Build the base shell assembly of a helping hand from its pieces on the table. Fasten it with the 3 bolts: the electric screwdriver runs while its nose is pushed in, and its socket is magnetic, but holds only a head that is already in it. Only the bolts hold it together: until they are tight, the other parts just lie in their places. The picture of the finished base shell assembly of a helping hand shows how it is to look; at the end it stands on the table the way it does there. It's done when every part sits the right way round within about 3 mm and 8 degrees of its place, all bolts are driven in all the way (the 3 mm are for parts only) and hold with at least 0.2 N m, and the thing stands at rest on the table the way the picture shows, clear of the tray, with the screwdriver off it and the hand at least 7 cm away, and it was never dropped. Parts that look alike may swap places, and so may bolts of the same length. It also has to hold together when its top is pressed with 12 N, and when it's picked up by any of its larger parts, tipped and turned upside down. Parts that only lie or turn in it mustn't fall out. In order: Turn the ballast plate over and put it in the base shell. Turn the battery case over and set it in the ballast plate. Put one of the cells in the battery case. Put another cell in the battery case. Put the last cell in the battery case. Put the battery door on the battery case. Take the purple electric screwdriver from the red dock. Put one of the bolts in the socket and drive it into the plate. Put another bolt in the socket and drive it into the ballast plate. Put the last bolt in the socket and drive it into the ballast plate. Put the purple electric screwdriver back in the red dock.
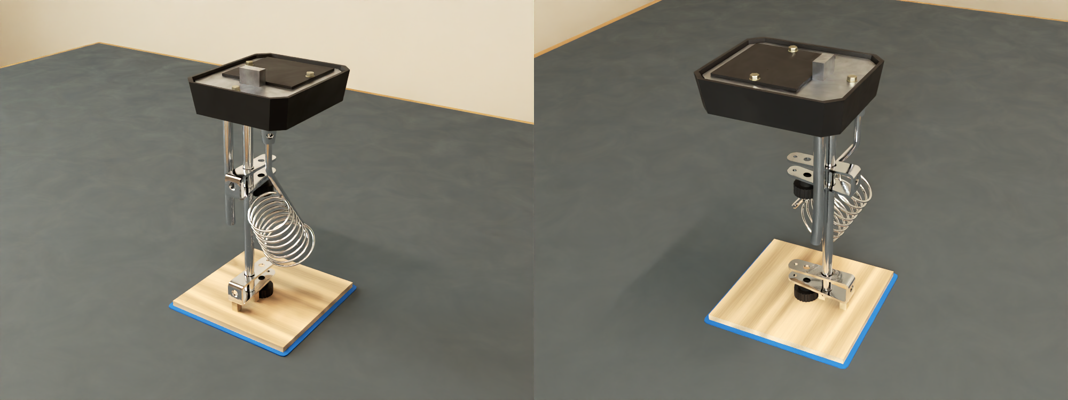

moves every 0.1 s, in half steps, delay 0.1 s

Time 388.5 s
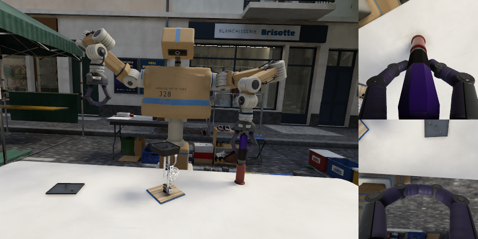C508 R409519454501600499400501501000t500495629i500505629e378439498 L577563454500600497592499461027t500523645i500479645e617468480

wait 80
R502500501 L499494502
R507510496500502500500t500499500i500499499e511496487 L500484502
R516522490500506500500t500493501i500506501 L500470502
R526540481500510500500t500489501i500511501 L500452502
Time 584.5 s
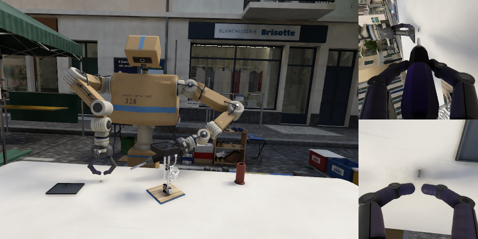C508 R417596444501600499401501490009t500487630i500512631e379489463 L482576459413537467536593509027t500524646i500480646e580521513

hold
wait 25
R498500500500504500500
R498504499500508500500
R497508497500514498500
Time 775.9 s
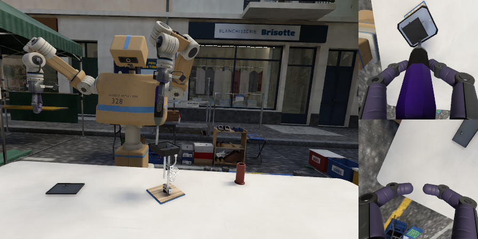C508 R338530455500600501547501412014t500484630i500515631e309449500 L482513424490599499514500401027t500523645i500479646e508444479

L501494504
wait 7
L501492506
hold
hold
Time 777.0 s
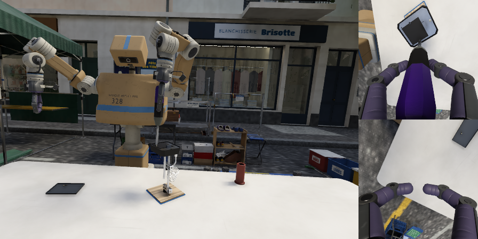C508 R338530455500600501547501412014t500484630i500515631e309449500 L482513424490599499514500401027t500523646i500479646e508444479

L501494504
hold
hold
hold
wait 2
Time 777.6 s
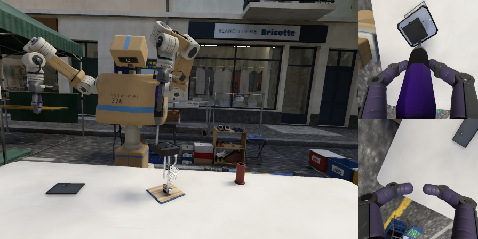C508 R338530455500600501547501412014t500484630i500515631e309449500 L482513424490599499514500401027t500523646i500479646e508444479

hold
hold
hold
hold
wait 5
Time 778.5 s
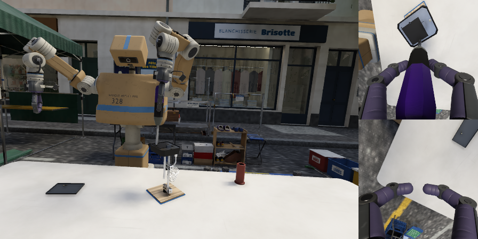C508 R338530455500600501547501412014t500484630i500515631e309449500 L482513424490599499514500401027t500523646i500479646e508444479

hold
hold
L501492504
hold
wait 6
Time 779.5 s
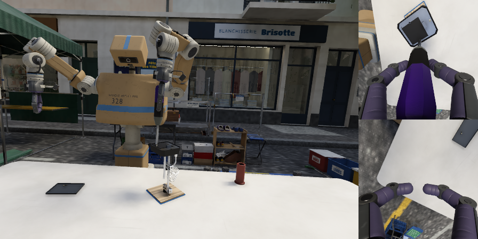C508 R338530455500600501547501412014t500484630i500515631e309449500 L482513424490599499514500401027t500523646i500479646e507444479

hold
L501494506
hold
hold
hold
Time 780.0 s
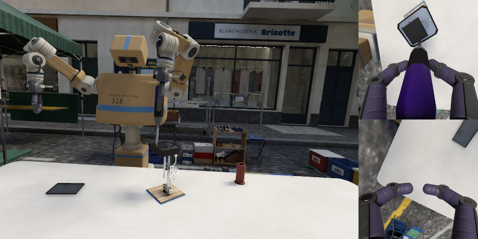C508 R338530455500600501547501412014t500484630i500515631e309449500 L482513424490599499514500401027t500523646i500479646e507444479

hold
hold
hold
hold
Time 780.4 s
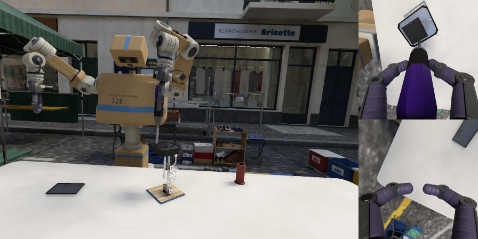C508 R338530455500600501547501412014t500484630i500515631e309449500 L482513424490599499514500401027t500523646i500479645e507444479

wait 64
Li500537480
hold
hold
hold
hold
hold
hold
hold
hold
hold
hold
hold
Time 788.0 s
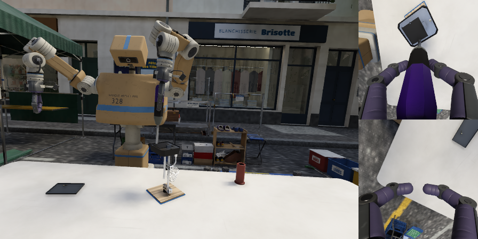C508 R338530455500600501547501412014t500484630i500515631e309449500 L482513424490599499514501401027t500523646i500479645e507444479

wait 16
L503496503
L505496505
L505496505
hold
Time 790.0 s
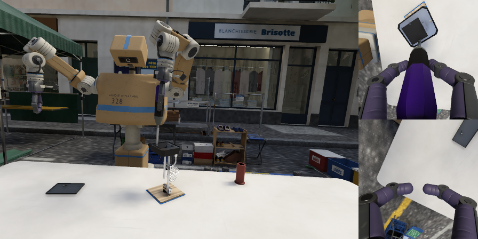C508 R338530455500600501547501412014t500484630i500515631e309449500 L483513424490599499514501401027t500523646i500479645e507444479

L503496505
hold
L503496503
hold
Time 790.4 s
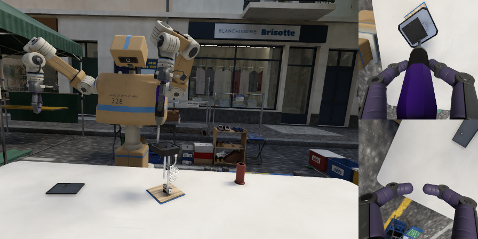C508 R338530455500600501547501412014t500484630i500515631e309449500 L483513424490599499514501401027t500523646i500479645e508444479

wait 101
L501498504
hold
L501498504
L501498504
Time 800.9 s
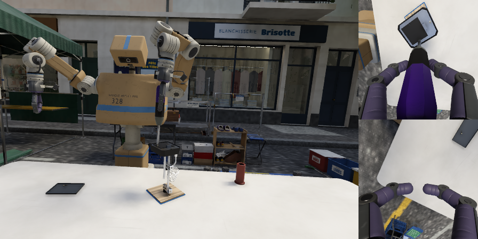C508 R338530455500600501547501412014t500484630i500515631e309449500 L483513424490599499514501401027t500523646i500479645e508444479

L501500504
hold
hold
L501498506
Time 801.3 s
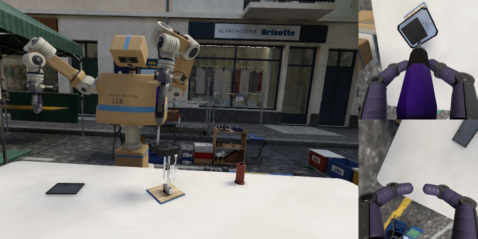C508 R338530455500600501547501412014t500484630i500515631e309449500 L483514424490599499514501401027t500523646i500479645e508444479

hold
L501498504
L501500504
hold
